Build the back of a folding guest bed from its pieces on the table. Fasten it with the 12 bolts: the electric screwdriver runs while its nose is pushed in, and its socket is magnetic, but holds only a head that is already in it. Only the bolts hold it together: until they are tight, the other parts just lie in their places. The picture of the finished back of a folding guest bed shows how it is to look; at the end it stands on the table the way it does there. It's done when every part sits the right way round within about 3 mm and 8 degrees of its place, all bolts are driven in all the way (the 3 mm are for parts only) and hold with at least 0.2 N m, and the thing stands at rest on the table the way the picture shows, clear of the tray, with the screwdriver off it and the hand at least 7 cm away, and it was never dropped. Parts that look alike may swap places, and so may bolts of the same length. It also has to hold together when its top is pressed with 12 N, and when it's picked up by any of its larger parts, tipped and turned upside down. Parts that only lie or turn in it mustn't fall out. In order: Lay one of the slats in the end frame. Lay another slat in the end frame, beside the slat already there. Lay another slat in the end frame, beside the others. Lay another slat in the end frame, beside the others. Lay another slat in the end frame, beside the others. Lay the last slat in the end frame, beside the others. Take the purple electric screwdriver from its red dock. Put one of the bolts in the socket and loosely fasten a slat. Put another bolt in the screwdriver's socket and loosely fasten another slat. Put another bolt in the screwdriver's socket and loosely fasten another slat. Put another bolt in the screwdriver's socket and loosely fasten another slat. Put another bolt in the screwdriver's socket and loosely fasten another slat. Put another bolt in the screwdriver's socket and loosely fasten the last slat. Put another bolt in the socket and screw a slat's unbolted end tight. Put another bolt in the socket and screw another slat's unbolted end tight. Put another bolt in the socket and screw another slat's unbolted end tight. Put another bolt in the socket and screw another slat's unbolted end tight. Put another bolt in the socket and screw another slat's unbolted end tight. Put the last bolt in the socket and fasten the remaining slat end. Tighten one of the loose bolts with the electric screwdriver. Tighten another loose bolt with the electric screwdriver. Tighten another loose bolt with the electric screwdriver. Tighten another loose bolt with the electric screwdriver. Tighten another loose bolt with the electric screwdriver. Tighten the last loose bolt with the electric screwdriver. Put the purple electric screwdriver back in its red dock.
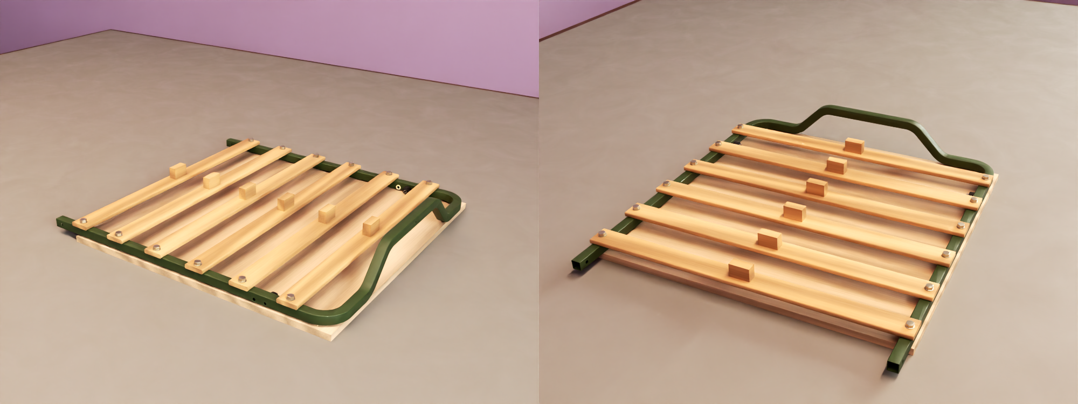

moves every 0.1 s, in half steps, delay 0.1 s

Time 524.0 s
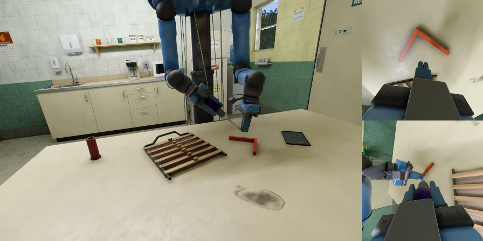C519 R537555429575563481437561451039e485522520 L566583431485599499498499400002e588520509

R499500498521520501500
R499500498526526500500 L498498501
R500500500526528500500 L498498501
R498500501527528498500
R498500501527528498500 L497498503
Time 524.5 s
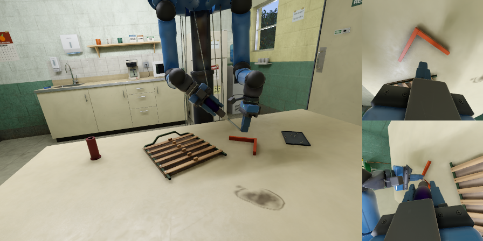C519 R537555429572567480430567475039e485522520 L565583430485599499498499400000e587520509

R498500501527528498500
R498502501527528498500 L497500500
R499502498526528497500
R500502500524528498500
R498500501524528498500
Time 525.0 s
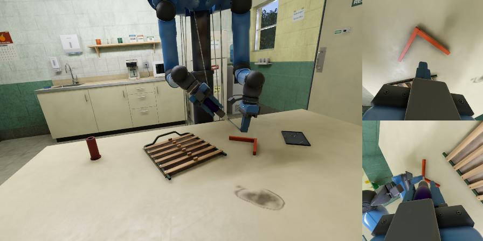C519 R536556429566572480429569512039e486522520 L565583430485599499499499400000e587520509

R498500501527528498500 L498496501
R498500501527528498500
R498500501524526498500
R501500502507508499500
R503498500486486501500
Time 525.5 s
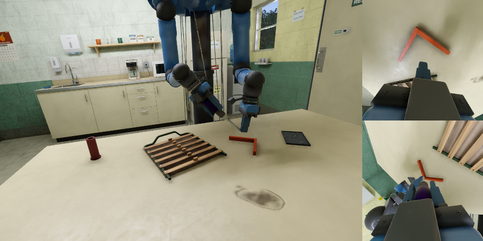C519 R535556429562576482437562547039e486522518 L565583430485599499498499400000e587520509

R503498500480480501500
R503498500483482501500
R503498500490490500500
hold
hold
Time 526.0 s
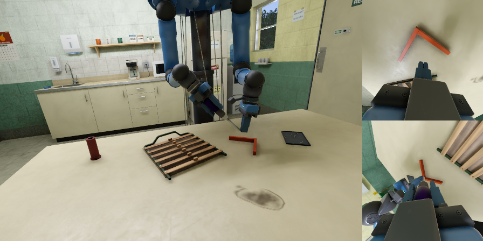C519 R536556429564575481432566531039e486522519 L565583430485599499498499400001e587520509

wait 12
L498500501501500502514
L498500501500500500509
R501498502499498498500 L500498500
hold
hold
